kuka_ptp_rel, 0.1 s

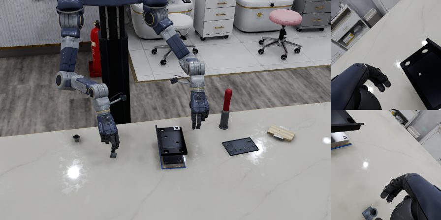R joints 13 37 -42 74 14 -66 17, 604 -76 74, 0 0 -100, 98 22 0, 37, tips 15 21 124, 23 73 126, 6 73 125, -10 40 66, -21 39 60. L joints 39 50 -45 75 33 -74 3, 628 286 159, -1 0 -100, -100 9 1, 42, tips 15 -18 124, 24 -76 126, 6 -75 126, -10 -41 66, -21 -39 59. Torso joints 592. Base. Camera 1909 -132 1149, -80 18 -57, 20 98 2

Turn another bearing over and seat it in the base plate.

R: PTP_REL {A1 -0.17, A2 0.11, A3 0.01, A4 -0.19, A5 -0.06, A6 -0.16, A7 0.24}
R: GRIP(38.1)
